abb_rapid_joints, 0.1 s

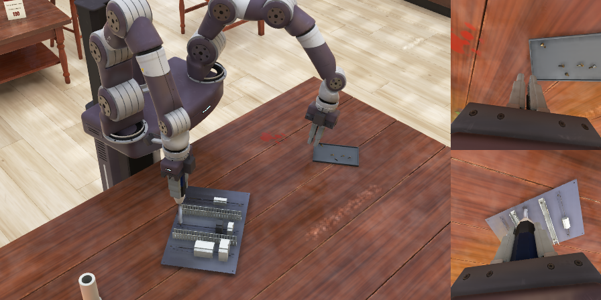R joints 12 -5 33 125 1 28 -28, 303 -239 156, 0 0 -100, -26 97 0, 33. L joints 19 24 50 70 16 46 -111, 433 272 59, -8 -23 -97, 98 17 -12, 10. Torso joints 657. Base. Camera 1071 -1062 1218, -46 62 -64, 80 60 1
T_ROB_R: MoveAbsJ [12.1,-5.2,32.8,124.7,0.8,27.7,-27.6], vmax, fine, tool0;
T_ROB_R: g_MoveTo 32.5;
T_ROB_L: MoveAbsJ [19.0,24.2,49.7,70.5,15.7,45.9,-110.6], vmax, fine, tool0;
T_ROB_L: g_MoveTo 9.9;
Set_torso [657.4];
Set_base [0.0,0.0,0.0];

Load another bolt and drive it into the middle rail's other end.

T_ROB_R: MoveAbsJ [12.0,-5.3,32.7,124.7,0.7,27.9,-27.5], vmax, fine, tool0;
T_ROB_R: g_MoveTo 0.4;
T_ROB_L: MoveAbsJ [18.3,25.6,49.2,68.7,13.6,46.1,-118.0], vmax, fine, tool0;
